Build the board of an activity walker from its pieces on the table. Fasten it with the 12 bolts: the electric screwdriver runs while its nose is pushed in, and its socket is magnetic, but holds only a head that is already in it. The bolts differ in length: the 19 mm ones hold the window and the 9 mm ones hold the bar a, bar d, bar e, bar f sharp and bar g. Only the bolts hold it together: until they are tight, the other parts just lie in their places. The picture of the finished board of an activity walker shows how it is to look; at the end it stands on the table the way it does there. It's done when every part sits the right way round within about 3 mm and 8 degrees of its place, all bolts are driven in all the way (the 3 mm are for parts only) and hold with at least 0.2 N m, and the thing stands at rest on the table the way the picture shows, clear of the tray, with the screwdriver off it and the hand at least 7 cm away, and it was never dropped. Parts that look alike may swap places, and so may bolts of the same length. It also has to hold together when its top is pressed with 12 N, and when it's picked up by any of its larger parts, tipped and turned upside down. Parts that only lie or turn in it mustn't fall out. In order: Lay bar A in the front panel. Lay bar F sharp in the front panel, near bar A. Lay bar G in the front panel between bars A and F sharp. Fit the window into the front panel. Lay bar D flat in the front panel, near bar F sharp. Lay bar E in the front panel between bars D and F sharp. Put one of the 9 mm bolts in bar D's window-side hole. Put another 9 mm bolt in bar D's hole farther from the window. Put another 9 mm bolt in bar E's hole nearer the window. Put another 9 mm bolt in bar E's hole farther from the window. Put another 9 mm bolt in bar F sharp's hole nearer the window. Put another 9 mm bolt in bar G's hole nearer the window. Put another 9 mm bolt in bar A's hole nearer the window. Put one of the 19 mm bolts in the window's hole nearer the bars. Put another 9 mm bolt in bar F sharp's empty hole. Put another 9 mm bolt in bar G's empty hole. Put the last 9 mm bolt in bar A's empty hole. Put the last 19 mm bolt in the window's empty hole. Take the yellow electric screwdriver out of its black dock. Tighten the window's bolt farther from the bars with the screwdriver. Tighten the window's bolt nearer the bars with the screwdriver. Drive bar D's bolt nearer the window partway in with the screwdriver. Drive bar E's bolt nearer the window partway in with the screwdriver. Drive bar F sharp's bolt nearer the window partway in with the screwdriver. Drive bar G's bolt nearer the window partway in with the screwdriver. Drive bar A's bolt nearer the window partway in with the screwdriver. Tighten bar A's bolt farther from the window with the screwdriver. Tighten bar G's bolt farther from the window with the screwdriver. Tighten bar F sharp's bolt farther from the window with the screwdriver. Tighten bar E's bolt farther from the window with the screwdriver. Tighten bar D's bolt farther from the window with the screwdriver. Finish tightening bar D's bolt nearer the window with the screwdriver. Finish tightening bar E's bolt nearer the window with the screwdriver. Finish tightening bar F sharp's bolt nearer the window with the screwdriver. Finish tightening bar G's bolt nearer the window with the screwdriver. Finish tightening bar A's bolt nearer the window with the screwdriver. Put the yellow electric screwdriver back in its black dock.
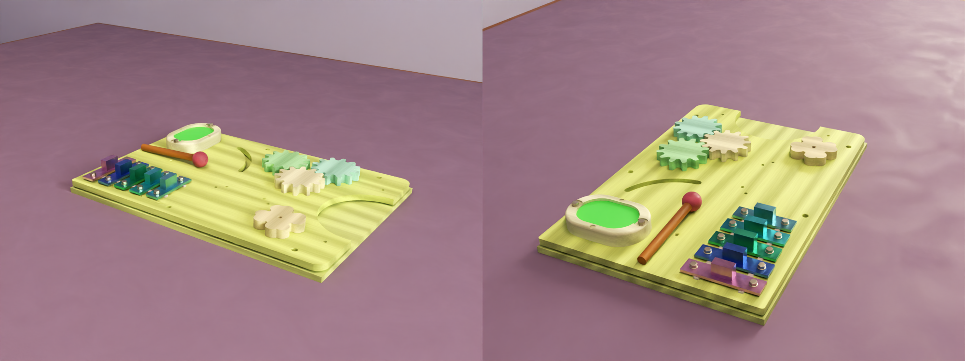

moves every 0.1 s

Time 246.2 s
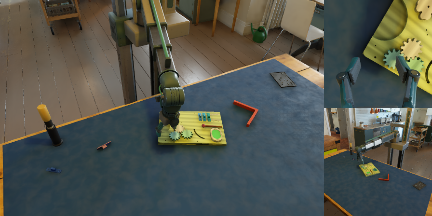C542 R499699431491598516588500548069e501639447

R466501495492544497500
R467501495492543498500
R467501495492543499500
R466501495492543501500
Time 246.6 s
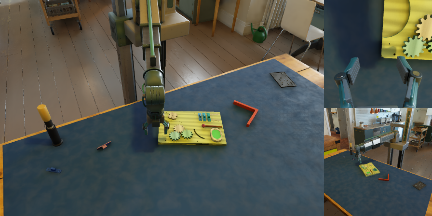C542 R489699430500600510600500505073e486638449

R465501494492544502500
R464501494492544503500
R464500494493544504500
R465500494493543505500
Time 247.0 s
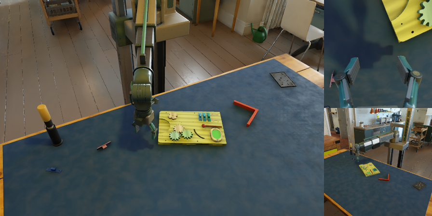C542 R475700428500600500586500449073e476638453

R465499494494543505500
R465500495494543506504
R464500495495544507500
R464500496496544508500
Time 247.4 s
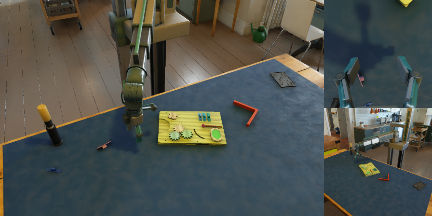C542 R463699426491600495550500413077e470638454

R465500495497544508500
R465500496498544508500
R465500496499544508500
R465500497501543508500
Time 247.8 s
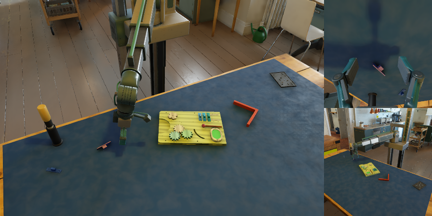C542 R451699425481598500500500400078e465639449

R465500497502543508500
R465500497503543508500
R467501497503543508500
R469502496504541507500
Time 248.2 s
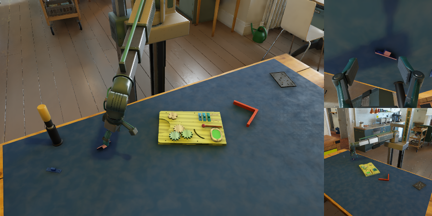C542 R440700424476596514451500413078e457640440

R473504497504535506500
R478505498504528504500
R485506499502519503500
R492506500501511502500
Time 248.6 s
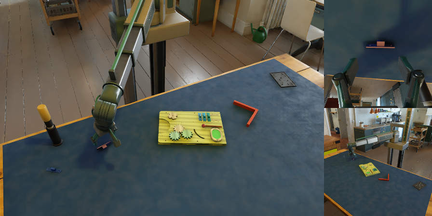C542 R432701424478594527423500436078e449643432

R497504500501505501500
R499502500
hold
hold
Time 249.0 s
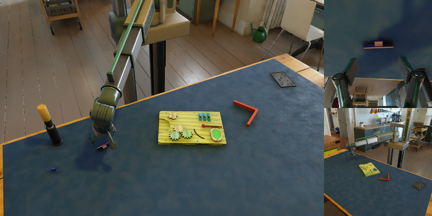C542 R431702423478593529420500439078e448644431

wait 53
R500501500
R501503499
R501507498
R502512496
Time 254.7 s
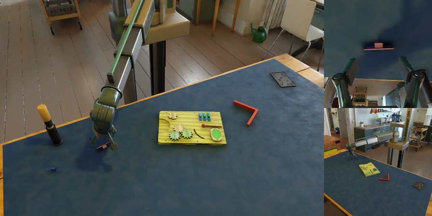C542 R431703423478593529420500439077e448645431

R502516495
R502519494
R502520495
R501518497
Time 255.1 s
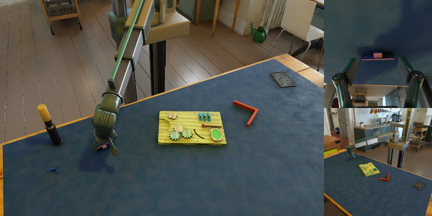C542 R432710421478593529420500439078e448650429

R501515499
R500510500
R500507500499500500488
R500504500
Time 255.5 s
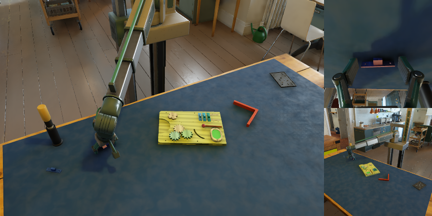C542 R432713421478593528420500439073e448654429

hold
R500501500500500500500
hold
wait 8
R500499500499500499500
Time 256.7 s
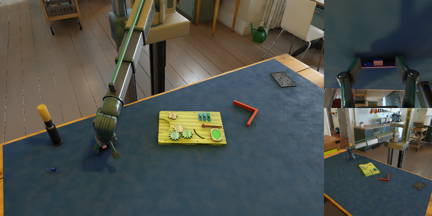C542 R432713421478593528420500439068e448654429

R500498500498500498500
R500496500495500496500
R500495501491500494500
R499496501487500490500
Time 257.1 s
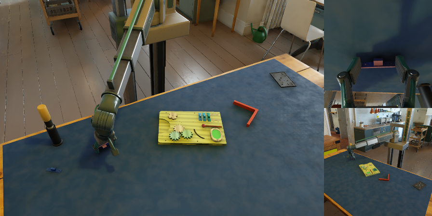C542 R432712421483596522420500439068e447652431

R499497501484500488500
R499497501482500486500
R500497501482500486500
R499498501482500486500
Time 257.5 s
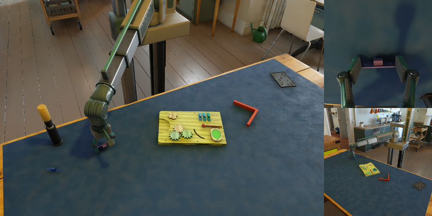C542 R432711422498600502420500439068e439649442

R499498501482500486500
R499498501481500486500
R499498501481500486500
R499498501481500486500
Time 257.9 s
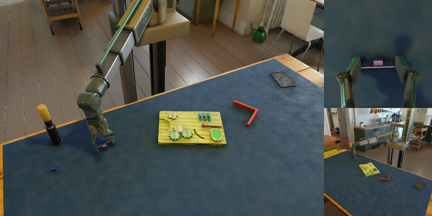C542 R431711422513598483420500439068e432649454

R499499501482500486500
R499499502482500486500
R498499502482501486500
R498500502481500486500
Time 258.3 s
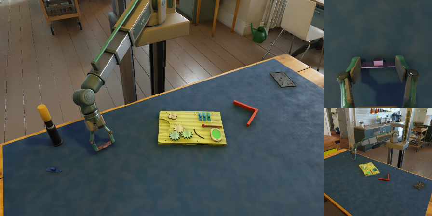C542 R431711422530587460420500440068e424653465

R498500502481500486500
R499500501481500486500
R499500502482500485500
R498501502482500486500
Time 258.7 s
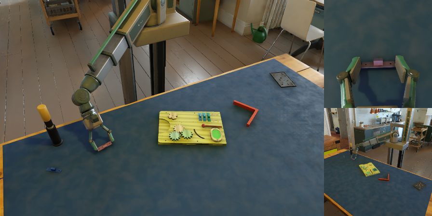C542 R431711423543570443420500440068e418661475

R498501502482500486500
R498502501484500487500
R499504501486500489500
R499505501490500492500
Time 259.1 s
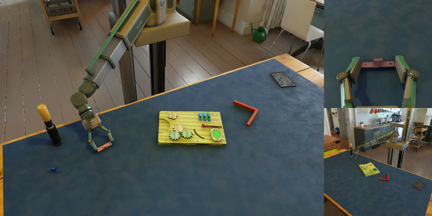C542 R430712423551552432420500440068e412671481

R500506501493500495500
R500505501
R499505501
hold
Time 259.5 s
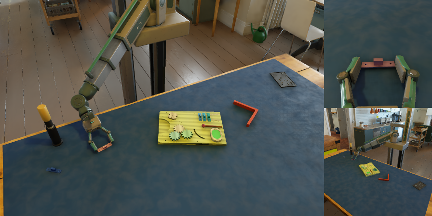C542 R430713424553547429420500440068e411675483

R499503500500500500511
R500502500
R500501500
hold
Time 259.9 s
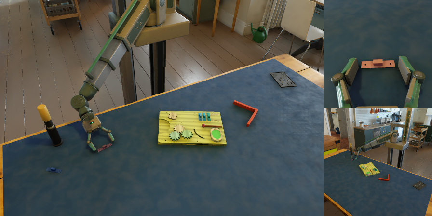C542 R430714424553547429420500440079e411676483

hold
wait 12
R500500500500500500503
R500498500
R499495500501500500491
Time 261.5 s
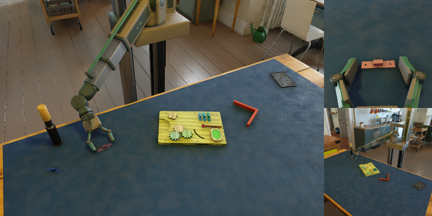C542 R430714424553547429420500440083e411676483

R497490503503500503500
R495484506507500505472
R492477512512500509500
R488471515517500513477
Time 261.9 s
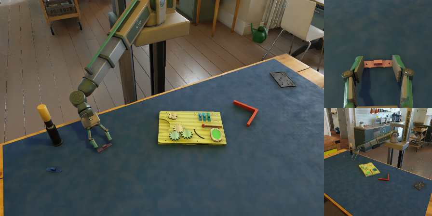C542 R429709425551554433420500440053e411668483

R486470518519500515500
R486472518520500515491
R489479515516500512500
R492485511512501509500
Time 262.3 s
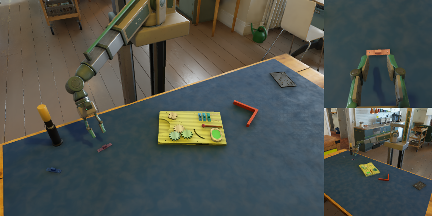C542 R424699431540575447420500440036e413650482

R496492506
R498496503503500503500
hold
R500500500
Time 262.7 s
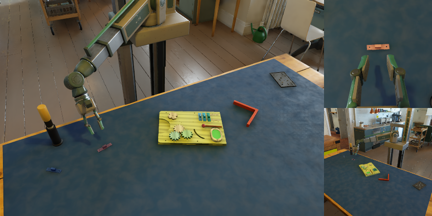C542 R423697433536580451420500440036e414645482

hold
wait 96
R501502499
R502504497500500500497
R505509493500500500507
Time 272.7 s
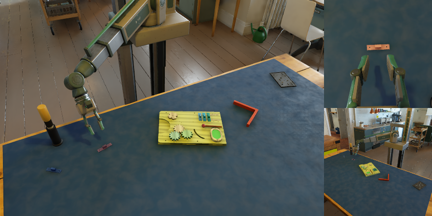C542 R423698433536580452420499440036e414646481

R509513488500500500504
R512518484
R513521481500500500505
R513522483
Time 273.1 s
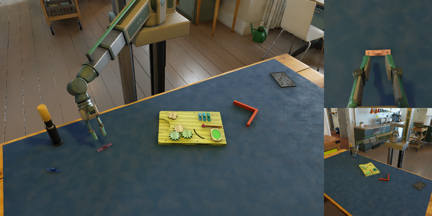C542 R426702429536580452420499440029e417651477

R511521485
R508517489
R506513492
R503509496
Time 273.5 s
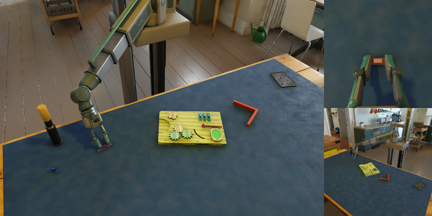C542 R430709424536580452420500440028e419656472

R502506498500500500486
R501504499
hold
hold
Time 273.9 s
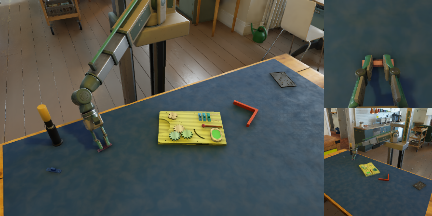C542 R430711423536580452420500440017e420658472

hold
hold
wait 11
R500498500
R500494500
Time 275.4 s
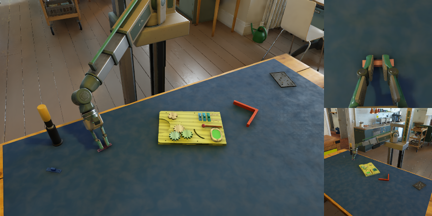C542 R430711423536580452420500440017e420658472

R501488500500499500500
R503481501500497500500
R508477503500493500500
R516476506500487500500
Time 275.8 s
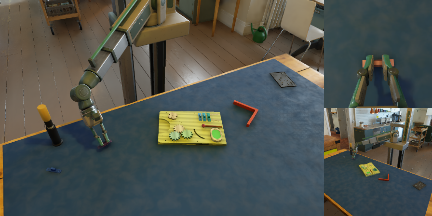C542 R432705424538580454423499436017e420653471

R526478509500479500500
R537485513500470499500
R545491515500463499500
R550496518500458499500
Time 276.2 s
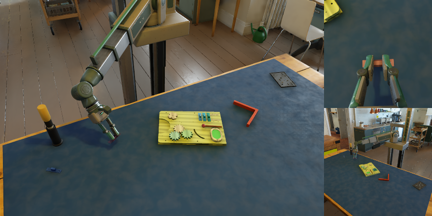C542 R444700428552580469450499414017e423648468

R552498519500456500500
R553498519500455500500
R553497519501454500500
R553497519501454500500
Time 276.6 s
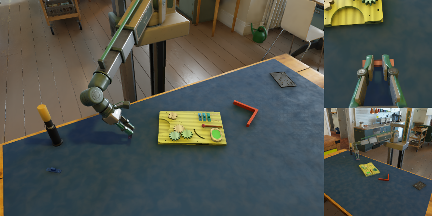C542 R462699434560580499500499400017e433647459

R553497519501454499500
R554499519501455499500
R554499518501455499500
R553499518500455500500
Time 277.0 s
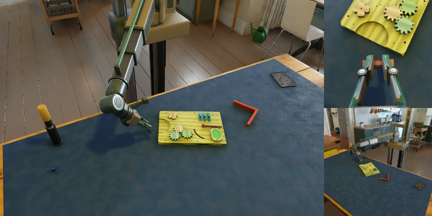C542 R480698440552580531551500414017e452647448

R552498518500455500500
R552497519500455500500
R552497518501455500500
R552497518500455500500
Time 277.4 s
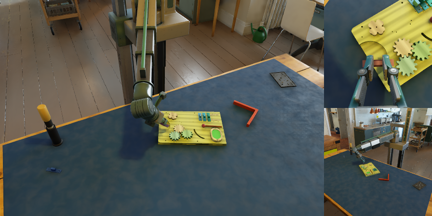C542 R498697446529580553588500452017e478646441

R552497517500455500500
R552497517500455500500
R551498517501455500500
R551499518501455500500
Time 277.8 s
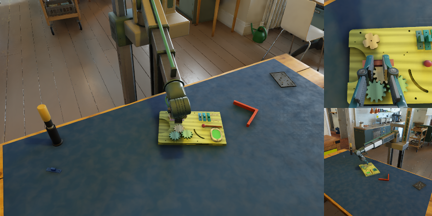C542 R516697452498580560600500504017e508646441

R551499518501455500500
R552498517500455500500
R552497515500455500500
R552497515500455499500
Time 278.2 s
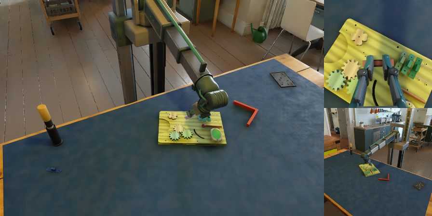C542 R533696457467580551584500554017e539645449

R552497515500455499500
R553498515500455499500
R553499514500456500500
R552500514500457500500
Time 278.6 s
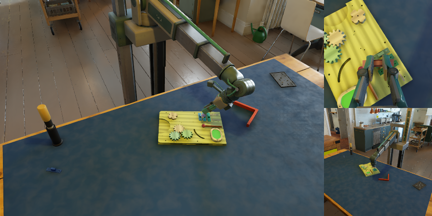C542 R551695462446580527545499589017e565645465

R547503513500461500500
R539506511500467500500
R529510508500475500500
R518513505500484500500
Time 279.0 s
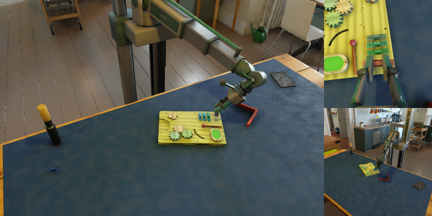C542 R564698465440579506509500600017e582646479

R509514503500491499500
R504513502
R501509501
hold
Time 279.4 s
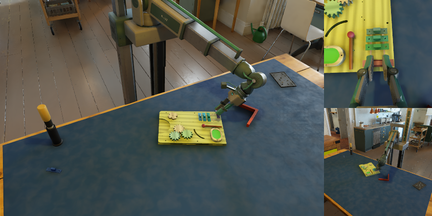C542 R566702466440580502503499600017e584650483

hold
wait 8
R500502499500500501500
R501505499
R501508499
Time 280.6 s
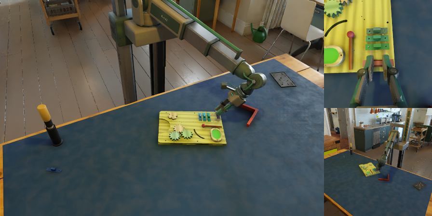C542 R566702466440580503504499600017e584651482

R501509499500500501500
R501510500
R501509500500500501500
R501507500
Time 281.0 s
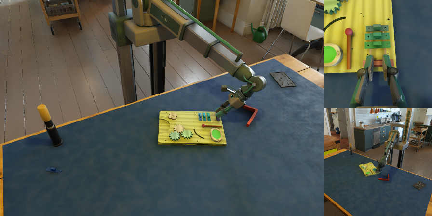C542 R566706466439579503503499600017e585654482

hold
hold
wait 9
R500500500501500499500
R499500500
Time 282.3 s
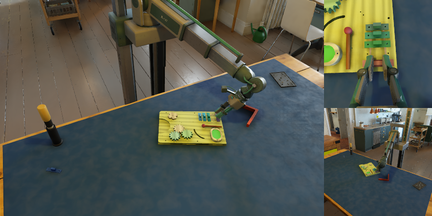C542 R566706466439579503504499600017e585655482

hold
R499501500500500499500
R500502500
R500503500
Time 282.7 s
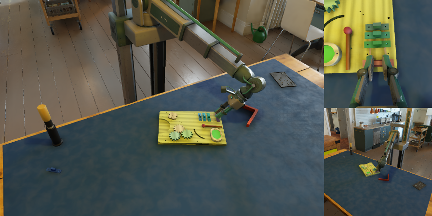C542 R566707466440580503503499600017e584655482

R500503500
hold
hold
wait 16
R500501500500500500514
